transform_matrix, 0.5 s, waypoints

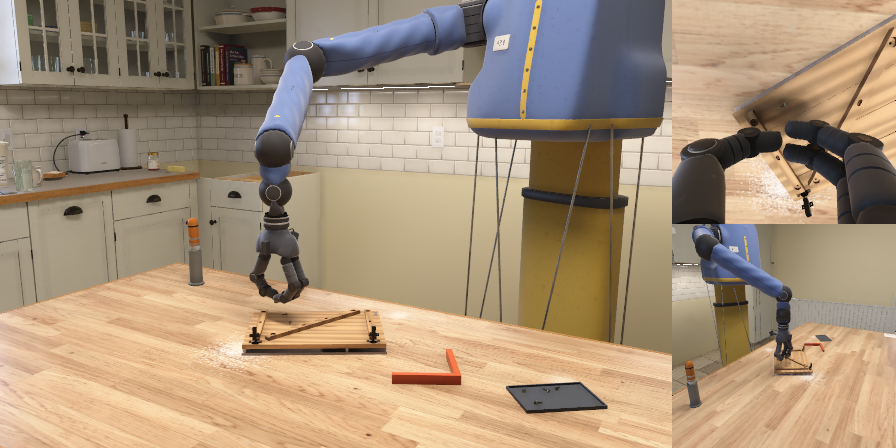R 855 -87 71, 0 0 -100, -41 91 0, 1, tips 0 -13 155, 15 10 157, -15 10 157. Base. Camera 1505 1152 523, -54 -82 -19, -83 55 0
matrix: -0.912 -0.411 -0.001 0.855 -0.411 0.912 0.002 -0.087 0.000 0.002 -1.000 0.071; gripper: 0.001; thumb: 0.000 -0.013 0.155; index: 0.015 0.010 0.157; middle: -0.015 0.010 0.157
base: 0.000 0.000 0.000

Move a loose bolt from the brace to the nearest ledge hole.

matrix: -0.911 -0.411 0.001 0.855 -0.411 0.911 0.003 -0.087 -0.002 0.003 -1.000 0.071; gripper: 0.012; thumb: 0.000 -0.018 0.159; index: 0.015 0.017 0.160; middle: -0.015 0.017 0.160
